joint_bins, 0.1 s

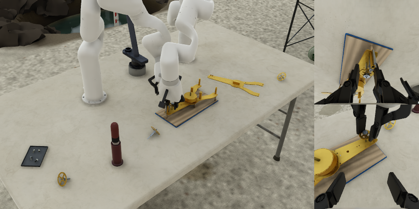R joints 44 9 22 144 -64 58 147, 330 -70 69, 63 -37 -68, -50 -87 0, 89. L joints 38 44 20 77 -17 73 -6, 436 -134 88, -8 19 -98, -92 -38 0, 33. Camera 1324 -1012 1020, -60 53 -60, 65 76 2

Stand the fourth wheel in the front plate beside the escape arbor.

128 128 128 128 128 128 128 255 128 128 128 127 128 128 128 1
